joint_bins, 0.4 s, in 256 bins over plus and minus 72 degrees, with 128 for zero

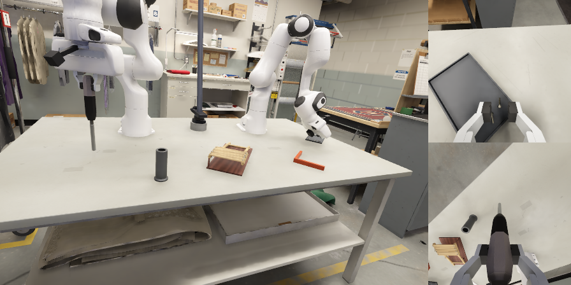R joints -23 0 7 122 0 58 -159, 577 -508 308, 0 0 -100, -61 -79 0, 27. L joints -38 16 -8 154 -134 36 -7, 292 671 42, 5 70 -71, 100 -6 0, 22. Camera 1292 -426 406, -87 36 -33, 35 93 10

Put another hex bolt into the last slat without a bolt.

128 128 128 128 128 128 128 0 128 130 128 127 127 129 130 71
